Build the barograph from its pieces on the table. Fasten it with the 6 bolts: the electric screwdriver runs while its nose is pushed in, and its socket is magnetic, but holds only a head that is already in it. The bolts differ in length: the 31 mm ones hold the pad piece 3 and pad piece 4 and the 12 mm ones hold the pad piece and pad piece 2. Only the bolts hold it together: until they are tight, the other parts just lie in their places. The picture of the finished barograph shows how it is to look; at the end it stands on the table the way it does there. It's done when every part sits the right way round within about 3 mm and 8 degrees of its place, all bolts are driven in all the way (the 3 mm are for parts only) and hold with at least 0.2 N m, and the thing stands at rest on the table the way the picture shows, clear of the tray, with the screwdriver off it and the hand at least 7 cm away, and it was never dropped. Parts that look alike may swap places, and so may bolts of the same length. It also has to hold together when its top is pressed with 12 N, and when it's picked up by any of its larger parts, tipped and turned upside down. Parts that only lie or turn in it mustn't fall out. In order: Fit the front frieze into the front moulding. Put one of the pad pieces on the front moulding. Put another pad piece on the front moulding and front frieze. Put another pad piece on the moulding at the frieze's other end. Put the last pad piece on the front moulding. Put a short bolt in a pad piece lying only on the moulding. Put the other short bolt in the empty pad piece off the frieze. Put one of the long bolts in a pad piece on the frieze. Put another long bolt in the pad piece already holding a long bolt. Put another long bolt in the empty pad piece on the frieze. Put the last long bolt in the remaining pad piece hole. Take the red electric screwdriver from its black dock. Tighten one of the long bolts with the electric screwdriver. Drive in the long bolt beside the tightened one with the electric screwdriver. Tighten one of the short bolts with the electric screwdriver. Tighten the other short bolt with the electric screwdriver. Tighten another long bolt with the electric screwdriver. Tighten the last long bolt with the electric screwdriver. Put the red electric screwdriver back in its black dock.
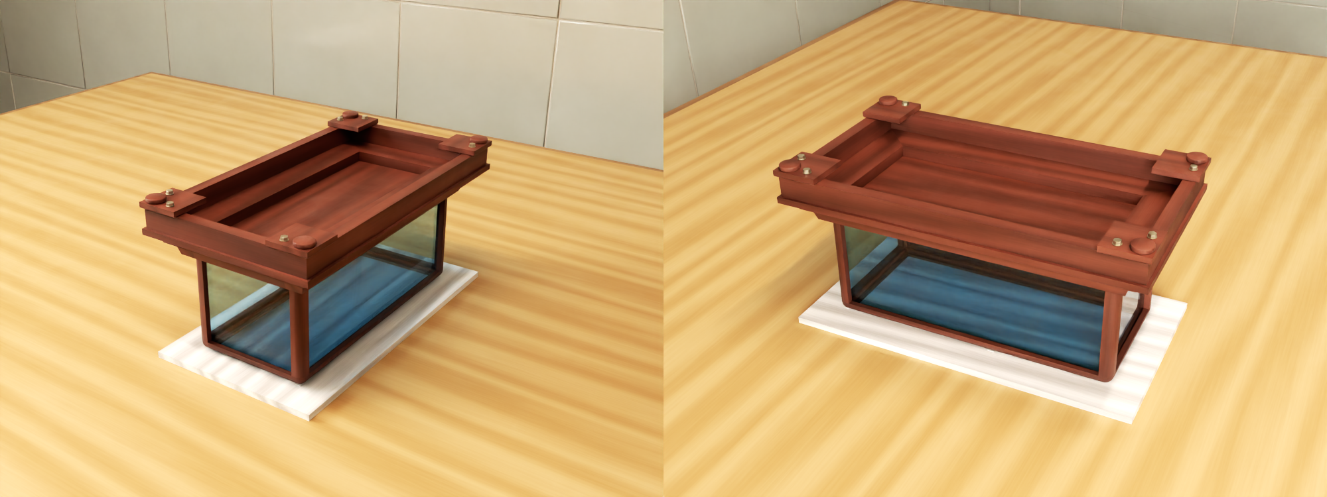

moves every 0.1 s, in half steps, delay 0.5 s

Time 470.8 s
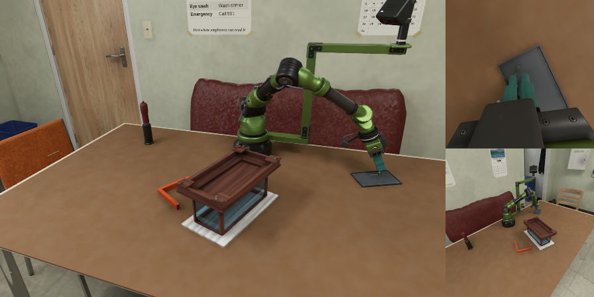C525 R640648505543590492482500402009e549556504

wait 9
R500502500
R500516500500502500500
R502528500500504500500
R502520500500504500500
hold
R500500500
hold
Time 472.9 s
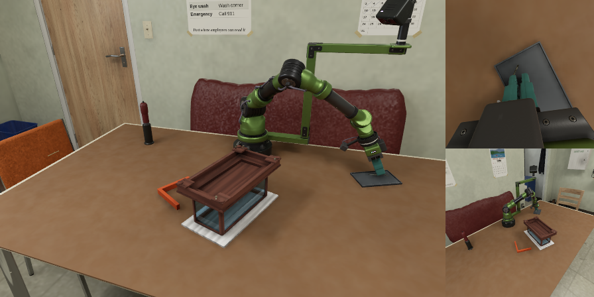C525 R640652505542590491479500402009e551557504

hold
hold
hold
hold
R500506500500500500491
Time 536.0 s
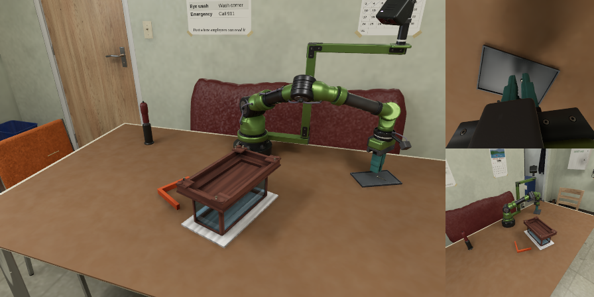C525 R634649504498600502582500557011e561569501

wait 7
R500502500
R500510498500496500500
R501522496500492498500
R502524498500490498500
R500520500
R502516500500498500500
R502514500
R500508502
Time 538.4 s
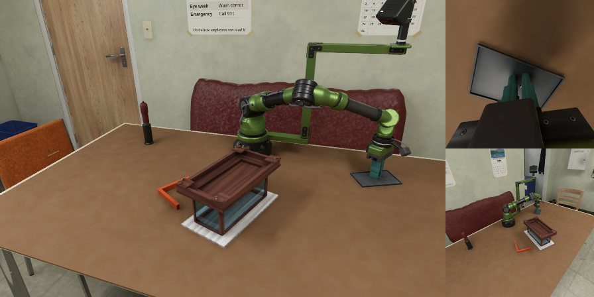C525 R634655503499600501579500562006e562572500

R500480502
R502470502e494490503
R502474502
hold
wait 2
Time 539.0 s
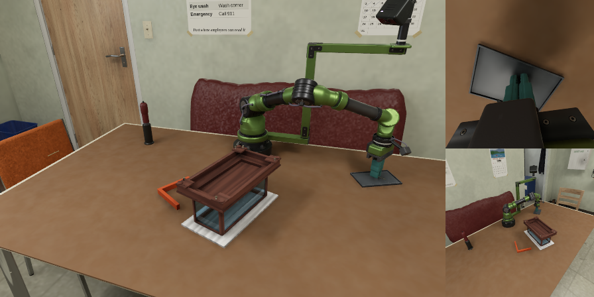C525 R634653504499600502579500562006e561571501

hold
hold
hold
hold
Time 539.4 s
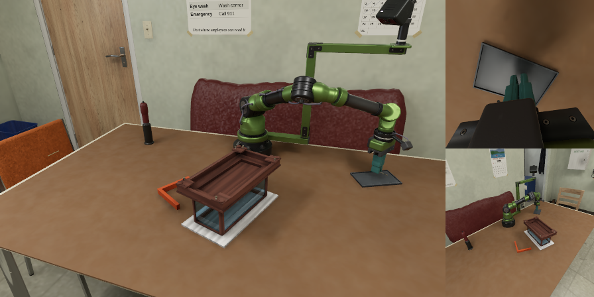C525 R635650504499600502579500562006e561570501

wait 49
R490486500502502500500
R477466496506508501500
R462446490511516502500
R446432483514522502500
R435426479518526501500
R428428480521528503500e422470493
R422432481523528502500
R420436481522530500500
R418440482522530500500
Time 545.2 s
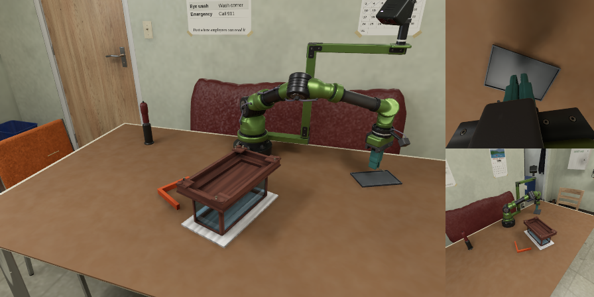C525 R628641502499600507584497555006e552563500

R419442479522530500500
R421444479522530498500
R424448481522530498500e423490515
R426452480522530496500
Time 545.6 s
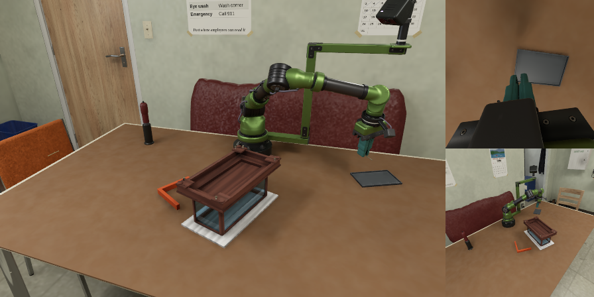C525 R612625497502597522593490534006e533556499

R430454480522530496500
R429458478521530494500
R429464476521530494500
R429464474519530495500
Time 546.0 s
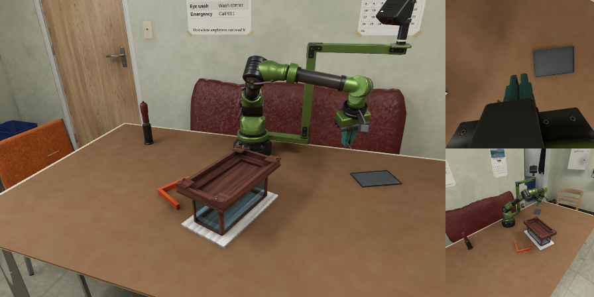C525 R595612493510593537598485509006e516552503

R426462470519530493500
R426464470519530493500
R426468472519530493500
R427472474519530491500
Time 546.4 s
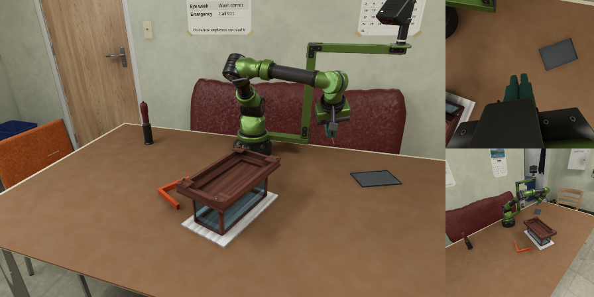C525 R579603488524585547597482484006e501552508

R426474472519530491500
R426476472518530489500
R429480474518530489500
R430484471518530489500
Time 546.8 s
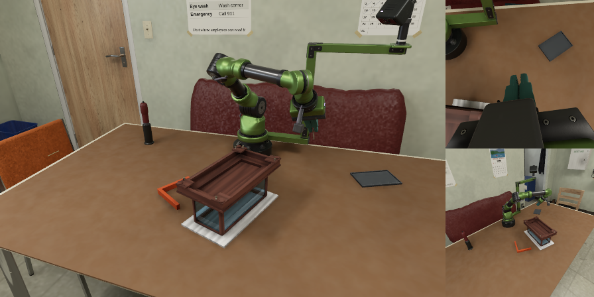C525 R563594481540576551589481459006e490552513

R432488469516530487500
R430490469514530487500
R428492470514530487500
R428492470516530487500
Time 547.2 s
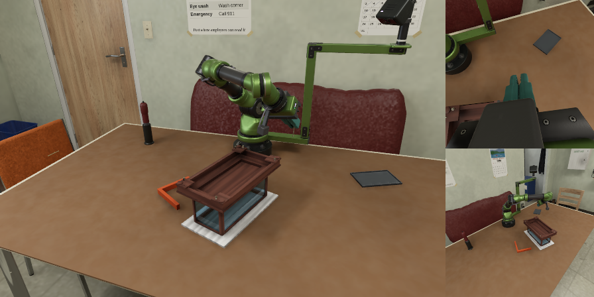C525 R544588474560563549573482434006e481555518

R428492470514530485500
R427498468512532486500
R427504468514532485500
R426506468511530484500
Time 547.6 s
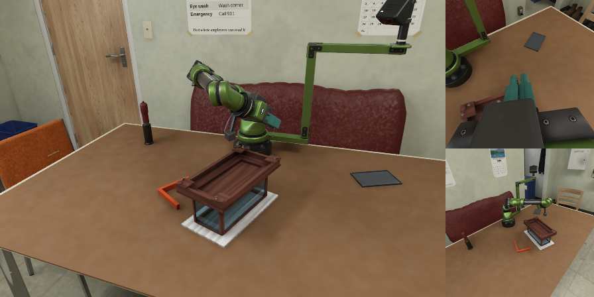C525 R531586468574553542557485419006e474560521

R425506466511532484500
R423508465511532484500
R423512463509532484500
R421514463509532482500
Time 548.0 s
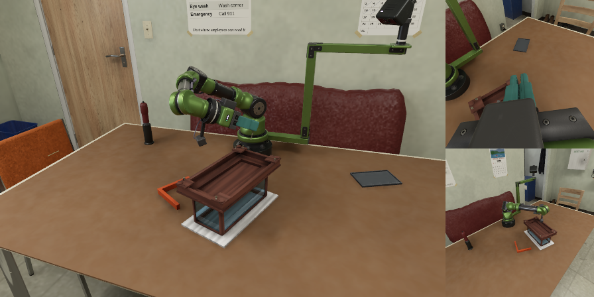C525 R515585460587540527534489407006e468566523

R419514465507532483500
R419520467507532483500
R421524467507532483500
R423536467505530483500
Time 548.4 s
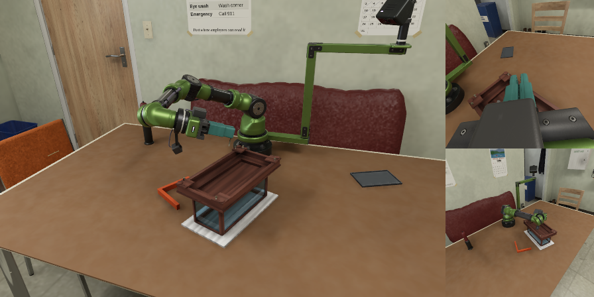C525 R498587453596527508510495401006e464574523

R429550466506530485500
R451554472504524487500
R473550482503514493500
R490540492502506498500
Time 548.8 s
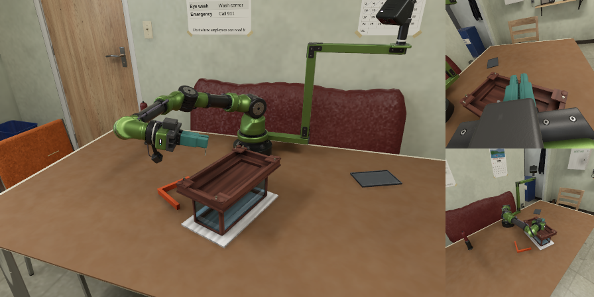C525 R480591445598514486485502401006e461584521

R502530498
R504520499
hold
hold
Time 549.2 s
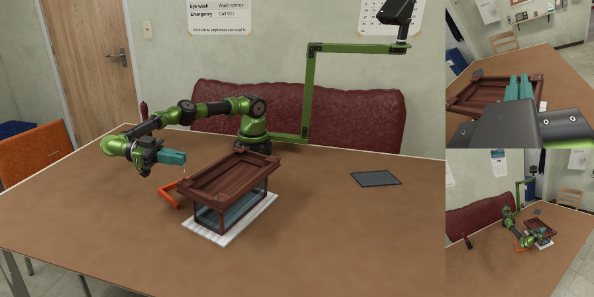C525 R467601438594505467467508406006e461595518

hold
hold
hold
hold
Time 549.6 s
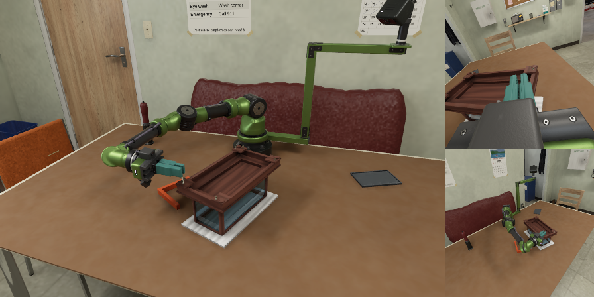C525 R467607438594505466466509407006e460597519

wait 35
R502504502
R504508501498500502500
R502506502
hold
hold
R502500500
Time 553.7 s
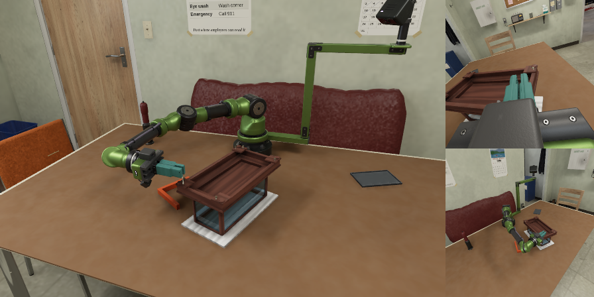C525 R467607438594505466466509406006e460597519

hold
R500502500
R500504500
R500506500
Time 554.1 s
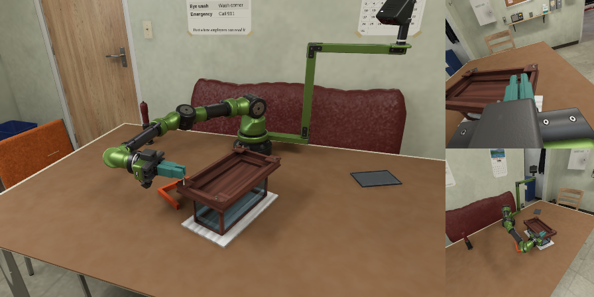C525 R467608438594505466465508406006e460597520

hold
R500502500
hold
hold
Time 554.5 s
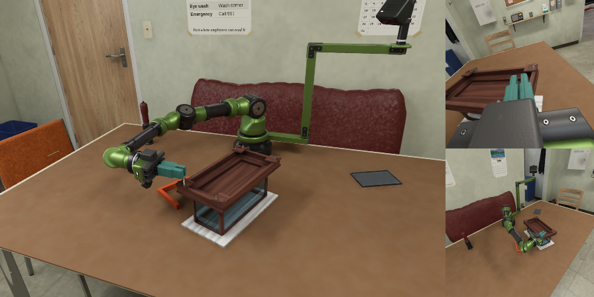C525 R467608438594505466466508406006e459597520

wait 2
R500502500
R500504500
R500506500
hold
R500504500
R500506500
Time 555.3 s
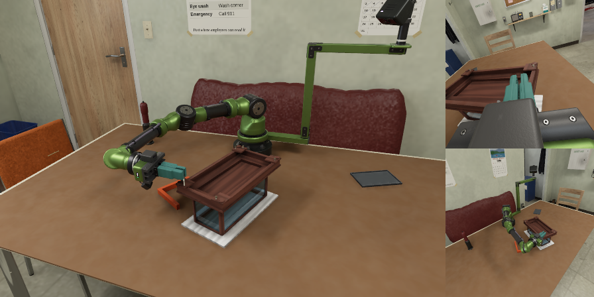C525 R467609438594505466466508406006e459597520

R500508498
R500510498
R500510500
R500510500
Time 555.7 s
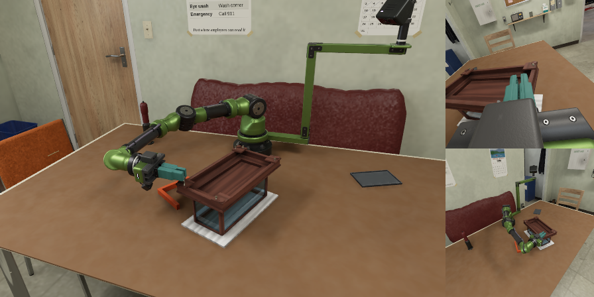C525 R467610438594505466466508406006e460598520

R500510500
R500510500
R502506500
R502504500
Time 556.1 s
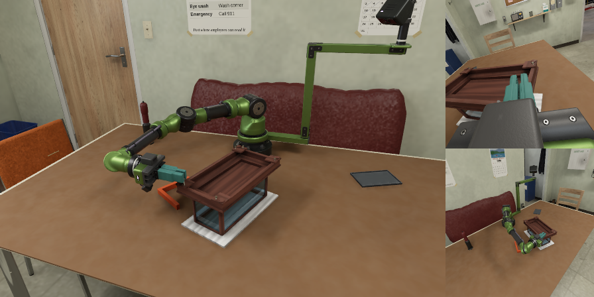C525 R467612438594506466466508406006e460599519

hold
hold
hold
hold
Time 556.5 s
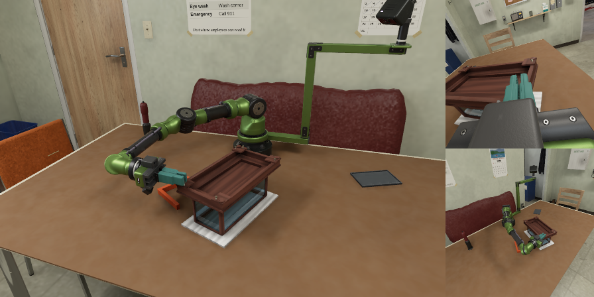C525 R467614438594505466465508406006e460600519

R500500500500500500514
R500500500500500500506
hold
hold
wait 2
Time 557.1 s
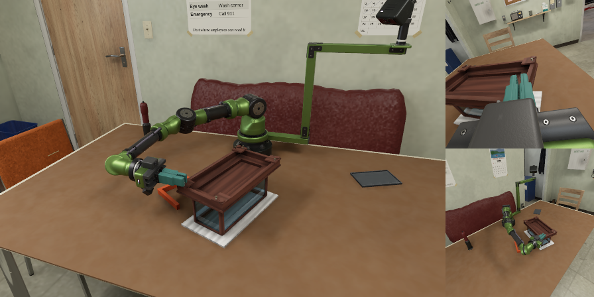C525 R467614438594506466465508406006e460600520

hold
hold
hold
hold
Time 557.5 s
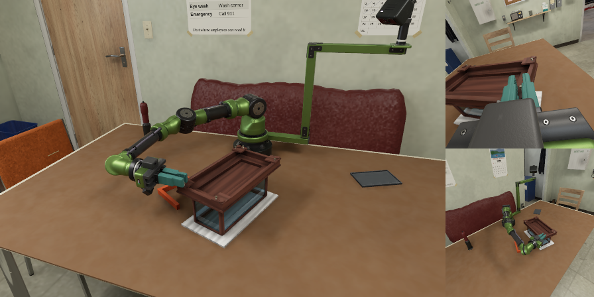C525 R467614438594506466465508406012e460600520

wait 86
R494494503
R485484507500500500540
R468472514502504502540
R455460520504510501540
R446454528509518503540
R443454534513526504540
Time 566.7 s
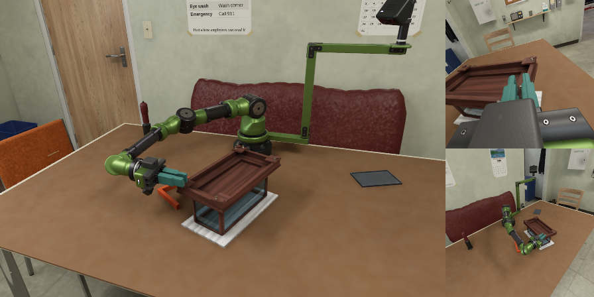C525 R467614438594506466465508406012e460600519

R440456539513532504531
R437460537513534504500
R441468536514532502500
R450474537513528502500e500448559
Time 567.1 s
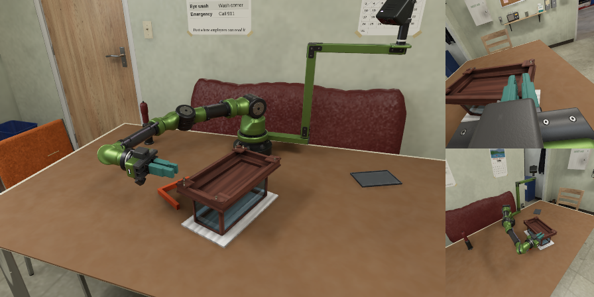C525 R458606442591508459458511410023e457595524

R455478534511524502500e511436541
R459482531513524502500e522428523
R457484536513526502500e531422517
R453480543513530502500e539422514
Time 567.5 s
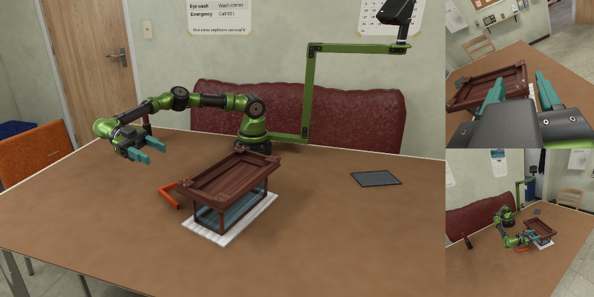C525 R444597450578516439437518424054e452582543

R450478549514532502500e541426513
R451480555516534501500e543436513
R451482557516534499500e541444513
R453482559514532500500e540450507
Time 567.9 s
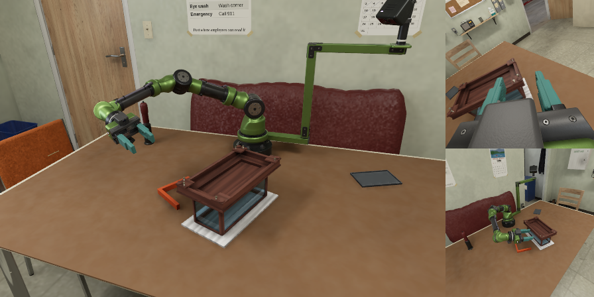C525 R435593458564523427424523440054e456567550

R455482558514532500500e541456501
R455482556516534499500e540462495
R457484558516534499500e537466494
R462488561516532497500e535470492
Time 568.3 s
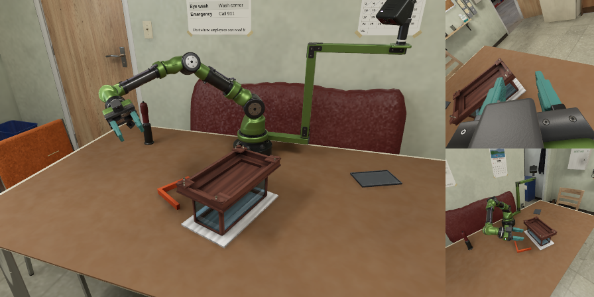C525 R423588470544533416411529465054e466552553

R462492563516532497500e533476490
R463492565516534497500e531480489
R465494567516534497500e529482489
R469494570513534496500
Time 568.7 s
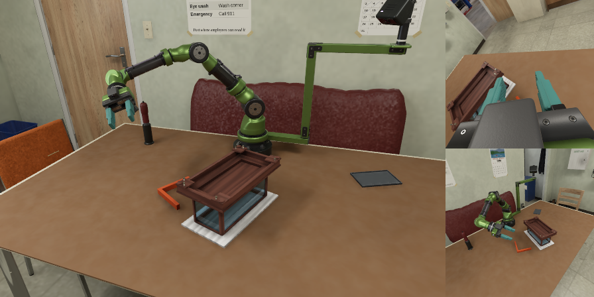C525 R413584483522543412405531492054e474544553

R472494572513534496500
R472496572515532495500
R473498570515532495500
R476500573515534495500
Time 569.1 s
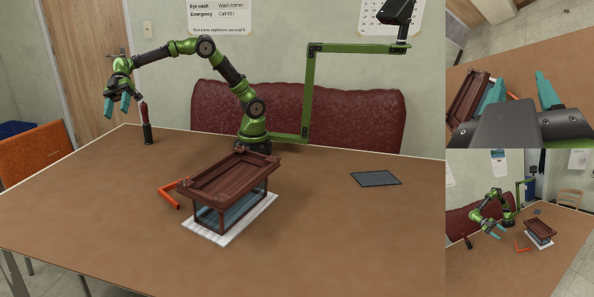C525 R405583497500553415408533520054e481539550

R478504573515534493500
R480506572515534493500
R484506574513534494500
R487502577513532494500
